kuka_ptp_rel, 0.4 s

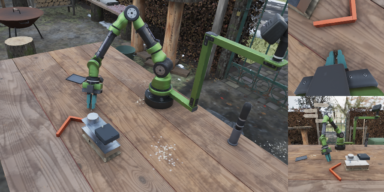R joints 62 34 35 120 3 30 -96, 363 -129 22, 29 29 -91, 71 -70 0, 14. Camera 760 763 756, -53 -63 -56, -79 60 7

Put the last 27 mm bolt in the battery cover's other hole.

PTP_REL {A1 0.47, A2 3.59, A3 -6.60, A4 -2.70, A5 21.06, A6 11.72, A7 -37.06}
GRIP(17.1)
